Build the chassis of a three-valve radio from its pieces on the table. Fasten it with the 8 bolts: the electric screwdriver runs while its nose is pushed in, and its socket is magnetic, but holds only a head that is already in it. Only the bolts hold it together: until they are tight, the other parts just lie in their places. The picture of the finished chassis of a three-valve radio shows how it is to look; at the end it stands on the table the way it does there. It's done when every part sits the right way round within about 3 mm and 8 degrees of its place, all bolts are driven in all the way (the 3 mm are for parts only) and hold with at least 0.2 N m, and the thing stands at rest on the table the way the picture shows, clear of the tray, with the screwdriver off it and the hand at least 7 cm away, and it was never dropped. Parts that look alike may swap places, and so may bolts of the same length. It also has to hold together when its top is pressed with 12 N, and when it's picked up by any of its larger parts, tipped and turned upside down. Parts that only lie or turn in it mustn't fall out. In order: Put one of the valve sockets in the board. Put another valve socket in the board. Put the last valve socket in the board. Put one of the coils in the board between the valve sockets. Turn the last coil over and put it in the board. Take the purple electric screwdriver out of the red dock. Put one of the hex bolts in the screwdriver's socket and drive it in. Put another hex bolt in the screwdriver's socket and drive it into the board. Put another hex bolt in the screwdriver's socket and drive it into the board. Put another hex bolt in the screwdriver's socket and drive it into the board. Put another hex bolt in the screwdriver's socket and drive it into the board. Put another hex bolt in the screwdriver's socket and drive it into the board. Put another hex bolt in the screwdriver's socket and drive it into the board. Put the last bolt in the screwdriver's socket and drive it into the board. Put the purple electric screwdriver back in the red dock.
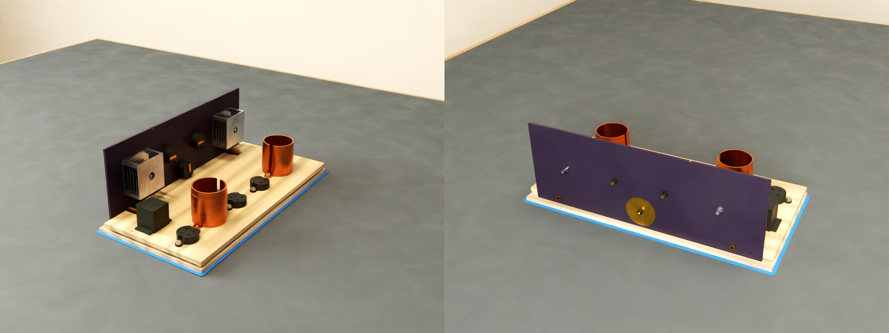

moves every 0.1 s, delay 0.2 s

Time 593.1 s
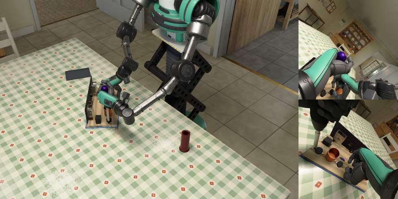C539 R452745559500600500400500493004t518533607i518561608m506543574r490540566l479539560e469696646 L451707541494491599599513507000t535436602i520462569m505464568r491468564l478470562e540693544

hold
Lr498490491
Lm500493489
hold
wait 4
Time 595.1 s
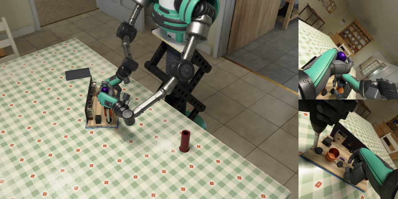C539 R452745559500600500400500493004t518533607i518561608m506543574r490540566l479539560e469696646 L451709541494492599599513507000t535436602i520462569m506464568r491468564l478470562e539692545

L500501501
L500501500m499493489
L500500500
hold
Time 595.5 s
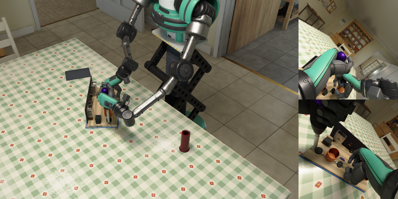C539 R452745559500600500400500493004t518533607i518561608m506543574r490540566l479539560e469696646 L451710541494492599599514507000t535436602i520462569m506464568r491468564l478470562e538692545

hold
Lr499490492
hold
hold
hold
Lm500493489
Lr499490491
hold
Li501492486
hold
hold
hold
Lm501493489
hold
hold
hold
hold
hold
Lm500493489
hold
hold
hold
Lm499493489
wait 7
L500500500
L500502500500500500500m500493489
L501503500
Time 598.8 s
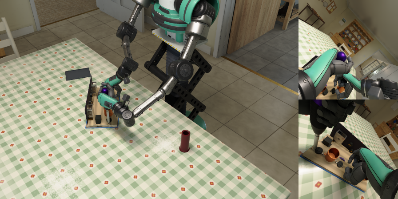C539 R452745559500600500400500493004t518533607i518561608m506543574r490540566l479539560e469696646 L451710541494492599599513507000t535436602i520462569m505464568r491468564l478470562e538692545

L501505500501500500500
L500505500
L500505500
L500505501
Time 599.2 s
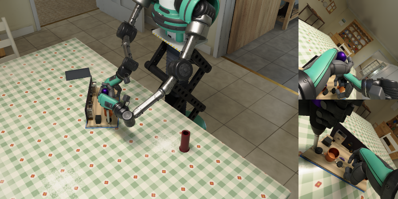C539 R452745559500600500400500493004t518533607i518561608m506543574r490540566l479539560e469696646 L451711541494491599599514507000t535436602i520462569m505464568r491468564l478470562e537691545

hold
hold
L501504500l501491486
Lm500493489
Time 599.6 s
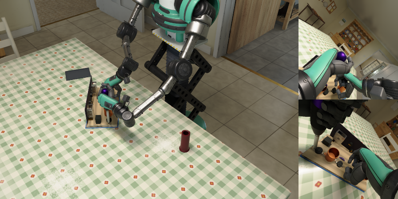C539 R453745559500600500400500493004t518533607i518561608m506543574r490540566l479539560e469696646 L451711541494492599599514507000t535436602i520462569m505464568r491468564l478470562e536691545

hold
hold
L501504500r498490491l500491487
hold
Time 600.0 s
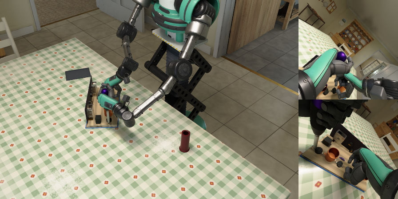C539 R453745559500600500400500493004t518533607i518561608m506543574r490540566l479539560e469696646 L451712541494492599599514507000t535436602i520462569m506464568r491468564l479470562e536692545

hold
hold
hold
hold
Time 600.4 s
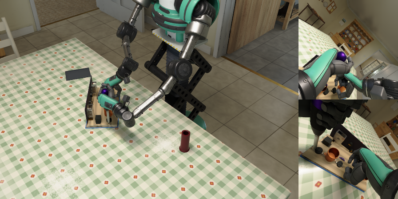C539 R453745559500600500400500493004t518533607i518561608m506543574r490540566l479539560e469696646 L451712541494492599599513507000t535436602i520462569m506464568r491468564l479470562e536692545

L500504500
hold
hold
hold
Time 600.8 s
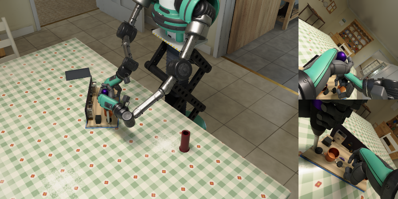C539 R453745559500600500400500493004t518533607i518561608m506543574r490540566l479539560e469696646 L451712541494492599599513507000t535436602i520462569m506464568r491468564l479470562e536691545

L501504500
hold
Lr499490491
hold
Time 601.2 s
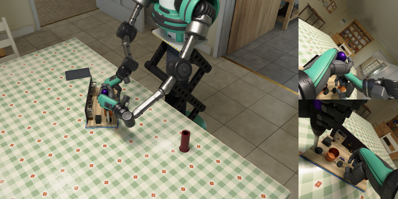C539 R453745559500600500400500493004t518533607i518561608m506543574r490540566l479539560e469696646 L451712541494492599599513507000t535436602i520462569m506464568r491468564l479470562e536691545

hold
hold
Ll499491487
L501504500
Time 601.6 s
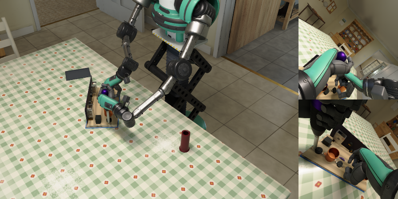C539 R453745559500600500400500493004t518533607i518561608m506543574r490540566l479539560e469696646 L451712541494492599599513507000t535436602i520462569m506464568r491468564l479470562e536691545

hold
hold
hold
hold
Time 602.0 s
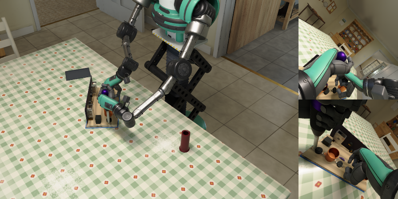C539 R453745559500600500400500493004t518533607i518561608m506543574r490540566l479539560e469696646 L451712541494492599599514507000t535436602i520462569m506464568r491468564l478470562e536691545

Ll500491487
hold
L501503500502501500500
L501502500501501500500
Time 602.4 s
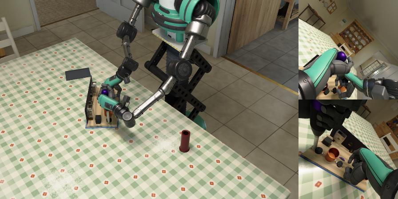C539 R453745559500600500400500493004t518533607i518561608m506543574r490540566l479539560e469696646 L451712541493492599599514508000t535436602i520462569m506464569r491468564l478470562e536692545

L501498500500501500500
L501497500
L501499500500500500500
hold
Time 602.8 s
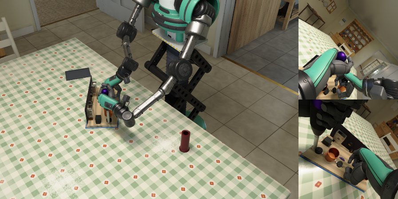C539 R452745559500600500400500493004t518533607i518561608m506543574r490540566l479539560e469696646 L451711541494492600599513507000t535436602i520462569m505464569r491468564l478470562e537692545

hold
Ll501491487
hold
hold
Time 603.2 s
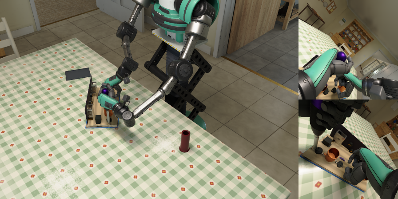C539 R452745559500600500400500493004t518533607i518561608m506543574r490540566l479539560e469696646 L451712541494492600599514507000t535436602i520462569m505464569r491468564l478470562e537692545

hold
hold
hold
L500500499
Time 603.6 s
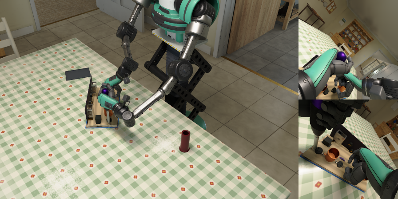C539 R452745559500600500400500493004t518533607i518561608m506543574r490540566l479539560e469696646 L451712541494492600599514507000t535436602i520462569m505464569r491468564l479470562e537692545

hold
hold
hold
hold
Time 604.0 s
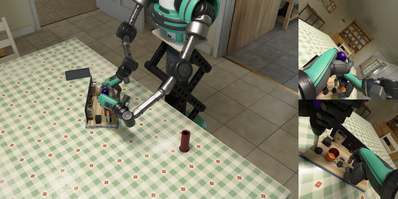C539 R452745559500600500400500493004t518533607i518561608m506543574r490540566l479539560e469696646 L451711541494492599599514507000t535436602i520462569m505464569r491468564l479470562e537692545

hold
hold
hold
hold
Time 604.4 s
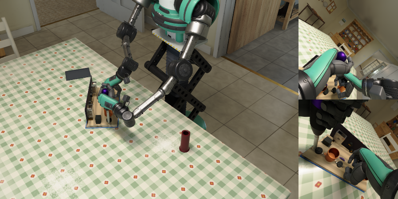C539 R452745559500600500400500493004t518533607i518561608m506543574r490540566l479539560e469696646 L451711541494492599599514507000t535436602i520462569m505464569r491468564l479470562e537692545

Ll500491487
hold
hold
hold
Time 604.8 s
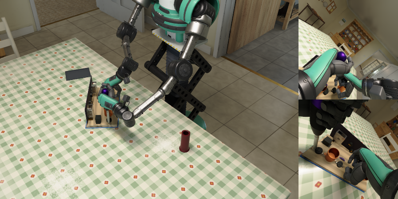C539 R452745559500600500400500493004t518533607i518561608m506543574r490540566l479539560e469696646 L451711541494492599599514507000t535436602i520462569m505464569r491468564l478470562e537692545

hold
hold
hold
hold
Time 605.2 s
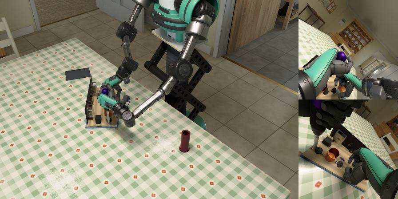C539 R452745559500600500400500493004t518533607i518561608m506543574r490540566l479539560e469696646 L451711541494492599599514507000t535436602i520462569m505464569r491468564l478470562e537692545

L500500500
Ll500491486
hold
hold
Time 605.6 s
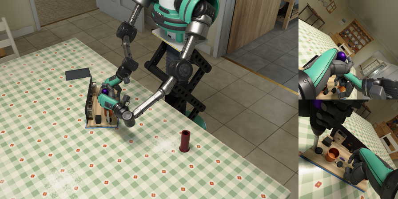C539 R452745559500600500400500493004t518533607i518561608m506543574r490540566l479539560e469696646 L451712541494492599599514507000t535436602i520462569m505464569r491468564l478470562e537692545

hold
hold
hold
hold
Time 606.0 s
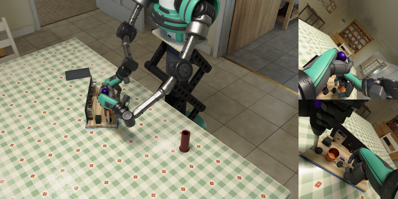C539 R452745559500600500400500493004t518533607i518561608m506543574r490540566l479539560e469696646 L451712541494492599599514507000t535436602i520462569m505464569r491468564l478470562e537692545

hold
hold
hold
hold
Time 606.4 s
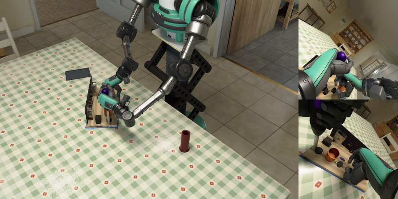C539 R452745559500600500400500493004t518533607i518561608m506543574r490540566l479539560e469696646 L451712541494492599599514507000t535436602i520462569m505464569r491468564l478470562e537692545

hold
hold
hold
Lr498490490
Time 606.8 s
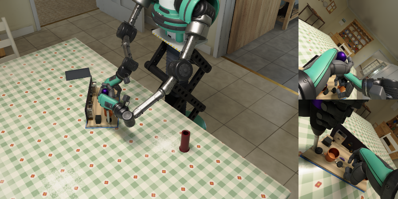C539 R452745559500600500400500493004t518533607i518561608m506543574r490540566l479539560e469696646 L451712541494492599599514507000t535436602i520462569m505464569r491468564l478470562e537692545

hold
hold
hold
hold
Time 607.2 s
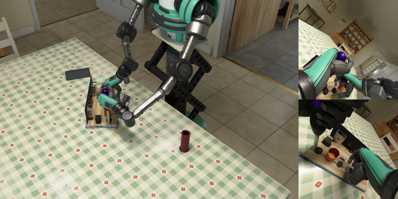C539 R452745559500600500400500493004t518533607i518561608m506543574r490540566l479539560e469696646 L451711541494492599599514507000t535436602i520462569m505464569r491469564l478470562e537692545

R500495500 L501496499
R499486501e490493500 L502487498
R495478508500498500500 L510478493500496500500
R487474521500494500500e474495522 L525476486499490499500r499490491e555513492
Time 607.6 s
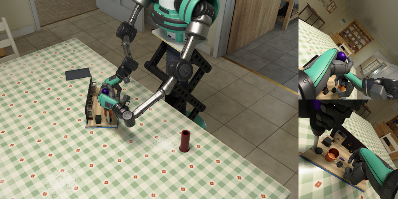C539 R452743559500600500400500493004t518533607i518561608m506543574r490540566l479539560e467695646 L451710541494491599599514507000t535436602i520462569m505464569r490469564l478470562e538692545

R480475533500491500500 L538480480499486499500
R475478539500488500500 L543481477500485500500
R472483542501487500500 L543484476500484500500
R470484543501487500500 L543485477500484500500e560498505
